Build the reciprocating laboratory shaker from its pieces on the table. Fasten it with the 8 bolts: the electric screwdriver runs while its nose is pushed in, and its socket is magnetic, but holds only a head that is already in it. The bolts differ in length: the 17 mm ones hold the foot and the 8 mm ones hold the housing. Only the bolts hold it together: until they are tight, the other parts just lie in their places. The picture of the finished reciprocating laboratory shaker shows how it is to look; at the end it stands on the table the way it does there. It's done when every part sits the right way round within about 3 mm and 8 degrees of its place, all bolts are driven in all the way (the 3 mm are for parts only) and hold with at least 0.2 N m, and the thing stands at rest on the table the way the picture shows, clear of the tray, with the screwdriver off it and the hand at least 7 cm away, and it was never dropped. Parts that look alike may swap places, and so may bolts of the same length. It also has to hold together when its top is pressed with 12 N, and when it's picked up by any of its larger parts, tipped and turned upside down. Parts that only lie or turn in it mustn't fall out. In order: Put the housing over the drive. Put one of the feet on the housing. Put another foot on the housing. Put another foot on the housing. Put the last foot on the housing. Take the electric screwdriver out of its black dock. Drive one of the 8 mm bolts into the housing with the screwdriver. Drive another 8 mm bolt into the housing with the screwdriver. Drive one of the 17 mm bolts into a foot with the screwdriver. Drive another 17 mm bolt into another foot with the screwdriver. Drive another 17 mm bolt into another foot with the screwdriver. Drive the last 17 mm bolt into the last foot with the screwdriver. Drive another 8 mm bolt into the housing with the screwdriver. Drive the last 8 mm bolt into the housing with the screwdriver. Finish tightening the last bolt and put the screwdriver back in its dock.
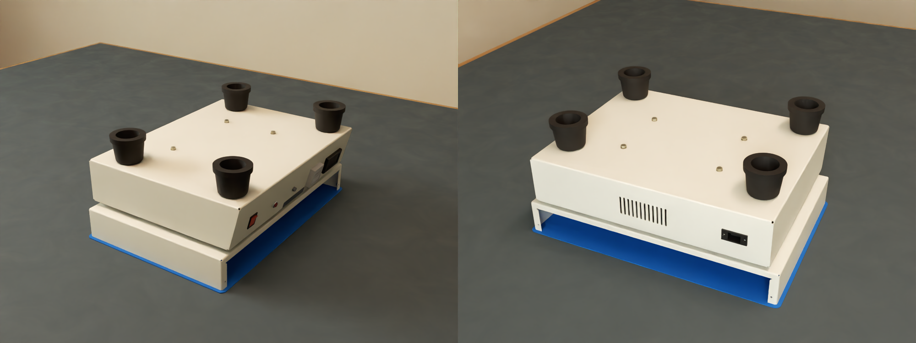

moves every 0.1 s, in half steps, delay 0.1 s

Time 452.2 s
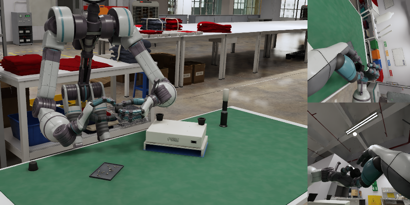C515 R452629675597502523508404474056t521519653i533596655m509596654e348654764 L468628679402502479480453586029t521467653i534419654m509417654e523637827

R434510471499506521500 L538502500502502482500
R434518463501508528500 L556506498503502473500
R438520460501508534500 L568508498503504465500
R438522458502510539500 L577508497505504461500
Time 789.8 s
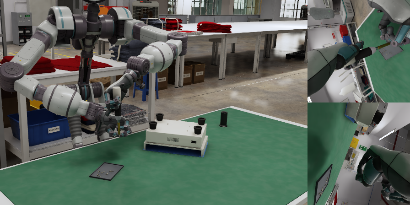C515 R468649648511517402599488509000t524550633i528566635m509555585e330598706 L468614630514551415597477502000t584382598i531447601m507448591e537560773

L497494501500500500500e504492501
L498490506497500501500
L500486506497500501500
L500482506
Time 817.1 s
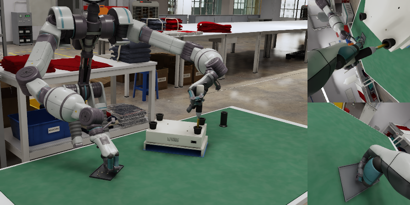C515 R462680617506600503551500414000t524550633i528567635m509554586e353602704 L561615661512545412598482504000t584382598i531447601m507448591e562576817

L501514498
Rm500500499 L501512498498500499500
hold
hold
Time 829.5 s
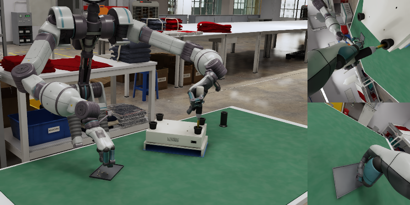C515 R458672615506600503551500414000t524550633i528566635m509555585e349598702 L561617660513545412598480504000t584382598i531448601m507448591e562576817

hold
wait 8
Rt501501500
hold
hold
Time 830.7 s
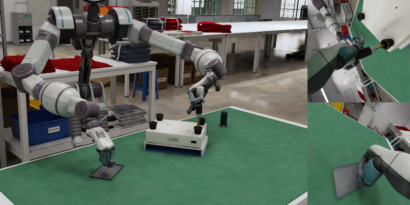C515 R458672615506600503551500414000t524550633i528566635m509555585e349598702 L561617660513545412598480504000t584382598i531448601m507448591e562576817

hold
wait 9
Rt500501499
hold
hold
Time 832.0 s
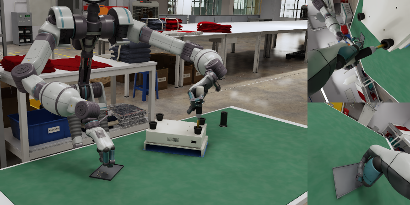C515 R458672615506600503551500414000t524550633i528566635m509555585e349598702 L561617660513545412598480504000t584382598i531448601m507448591e562576817

hold
hold
hold
hold
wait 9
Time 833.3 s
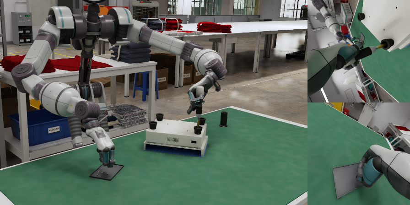C515 R458672615506600503551500414000t524550633i528566635m509555585e349598702 L561617660513545412598480504000t584382598i531448601m507448591e562576817

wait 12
R499496502 L500498500
R501490503497498501500 L500494500
R503484510493496502500 L498488499
R506478519488492504500 L496482499503500499500
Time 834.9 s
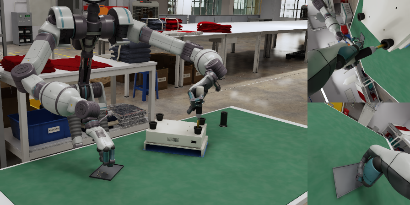C515 R458671615505600502552499415000t524550633i528566635m509555585e348597702 L561617660513545412598480504000t584382598i531448601m507448591e562576817

R511476531482488509500 L497470501
R514478539475486511500 L497462503
R516484548472484514500 L492454499e506472500
R516484552470482513500 L483448494502500501500
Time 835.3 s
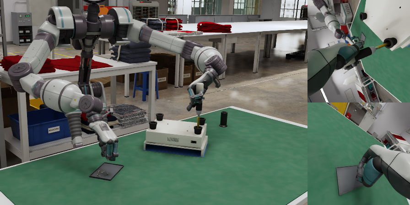C515 R460667621500599488559490420000t524550633i528566635m509555585e343598703 L561611660513545412598480504000t584382598i531448601m507448591e563572817

R518482553470482513500 L465452484506500500500
R514486551470482515500 L445470475508498501500
R516486548470482515500 L424484464510498501500e490474461
R516486548470482513500e488506504 L413498458513496500500
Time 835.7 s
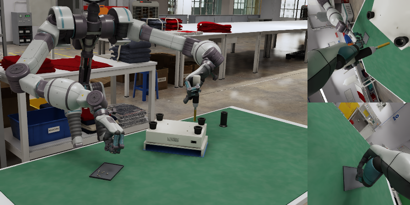C515 R463662631493593463572479433000t524550633i528566635m509555585e339599704 L551603656514549414598480504000t584382598i531448601m507448591e562567812

R517490550470480513500 L405508455513498500500
R517486550468480513500 L403512455513498500500e473480442
R516492552468482514500 L403516457515498501500
R517488550468482514500 L401510456513496500500e465476435
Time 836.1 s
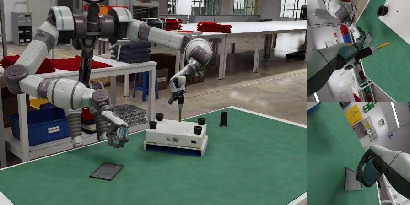C515 R466660640491583445581474447000t524550633i528566635m509555585e337602706 L534606647515555418598480504000t584382598i531448601m507448591e557563800

R515488549470482513500 L401508456512496502500
R513488549470482513500 L400510458512498502500e457478433
R512494551470482515500 L402516458515498501500
R515490549468482514500 L405512457513498500500
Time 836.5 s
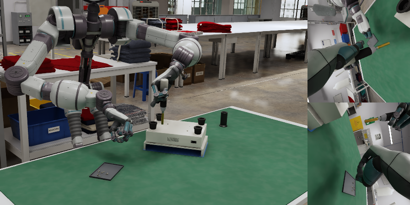C515 R469656650492566425590472466000t524550633i528566635m509555585e337604707 L511609637516562423598480505000t584382598i531448601m507448591e549560786

R515488549468482513500e499504504 L404510459513496500500e445482433
R513490549470482513500 L401514462513496500500e442480434
R514488547470482513500 L400510460513496500500
R512490546468482514500 L403510457514498503500e426486431
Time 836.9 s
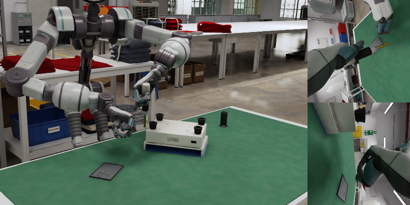C515 R472653658497550414595475482000t524550633i528566635m509555585e336605708 L494612629518567428598480506000t584382598i531448601m507448591e537557772

R512490546468482514500 L409506457512498502500
R512488544468482513500 L420502462510498501500
R512490544473482512500 L437506474508498501500
R510492539475484513500 L459504484506498500500
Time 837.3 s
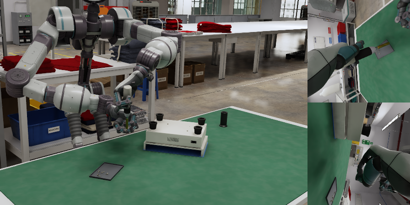C515 R475650667505530405598481499000t524550633i528566635m509555585e336606709 L476614621518573434598481505000t584382598i531448601m507448591e523556761

R507492528480488510500e501494498 L479498493e479490487
R506496519485492506500 L492498499
R505496510
R503502505497498501500
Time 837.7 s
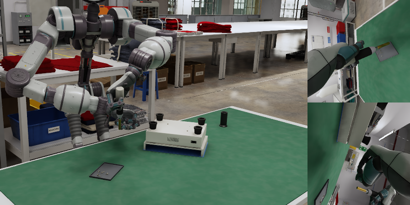C515 R476648672511518402599487509000t524550633i528566635m509555585e336606709 L473614619519574435598480506000t584382598i531448601m507448591e520555759

hold
hold
hold
hold
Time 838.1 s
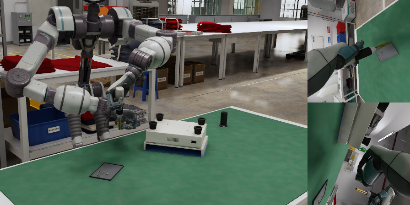C515 R477648673511517402599488509000t524550633i528566635m509555585e336606709 L472614619519574435598480506000t584382598i531448601m507448591e520555759

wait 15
Rt499501500
hold
hold
Rt500501500
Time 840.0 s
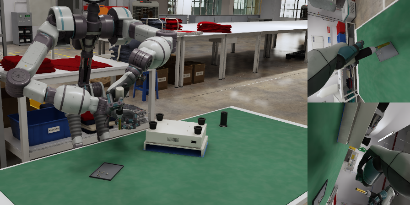C515 R477648673511517402599488509000t524550633i528566635m509555585e336606709 L472614619519574435598480506000t584382598i531448601m507448591e520555759

hold
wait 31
Rt501501499
hold
hold
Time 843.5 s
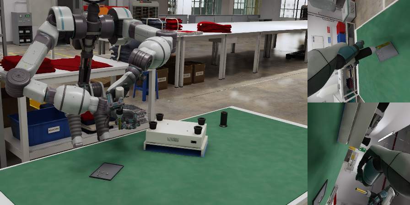C515 R477648673511517402599488509000t524550633i528566635m509555585e336606709 L472614619519574435598480506000t584382598i531448601m507448591e520555759

Rt500501500
hold
hold
hold
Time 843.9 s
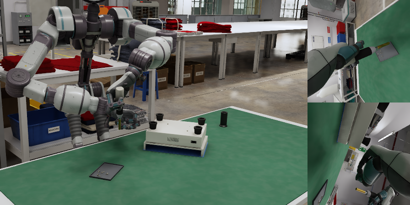C515 R477648673511517402599488509000t524550633i528566635m509555585e336606709 L472614619519574435598480506000t584382598i531448601m507448591e520555759

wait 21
R497498495 L497498501502502501500
R496498488 L496498501501506503500
R490500473 L493498502499512502500
R488502462 L490498503499518504500
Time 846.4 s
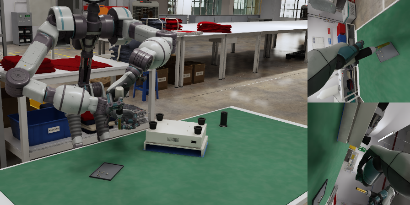C515 R475649669511517402599488509000t524550633i528566635m509555585e335605709 L471614620514573434598481500000t584382598i531448601m507448591e520556759

R481500451e485480493 L487494502499520504500
R479498444 L487494502501520504500
R478496440 L487496502499516504500
R478500440 L493498502499512502500
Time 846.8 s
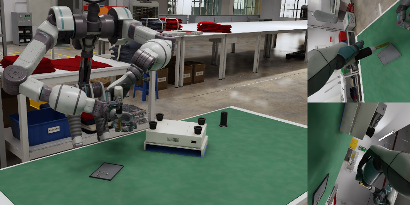C515 R471648658511517402599488509000t524550633i528566635m509555585e332601707 L468614620503573431598484488000t584382598i531448601m507448591e518560758

R481498445 L495498503
R484498452 L497496501502502501500
R488498466e494486494 L499498502
R491498476
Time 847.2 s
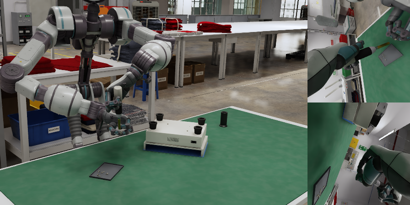C515 R469648649511517402599488509000t524550633i528566635m509555585e330599707 L468614620502573431598484486000t584382598i531448601m507448591e517561758

R496498488
hold
hold
hold
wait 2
